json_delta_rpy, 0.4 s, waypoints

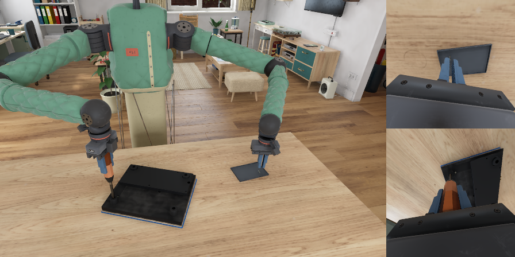R 814 -141 202, -1 -1 -100, -90 44 0, 31. L 735 491 55, -1 0 -100, -21 -98 0, 8. Base. Camera 1530 20 758, -84 17 -51, 19 98 1

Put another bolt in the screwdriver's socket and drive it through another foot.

{"right": {"position": {"x": -1.1, "y": 0.2, "z": -3.8}, "rotation": {"roll": 0.1, "pitch": 0.0, "yaw": 0.0}, "grip": 0.00}, "left": {"position": {"x": 0.1, "y": -0.1, "z": 0.1}, "grip": 0.08}, "base": {"forward": 0.0, "left": 0.1, "turn_left": 0.0}}
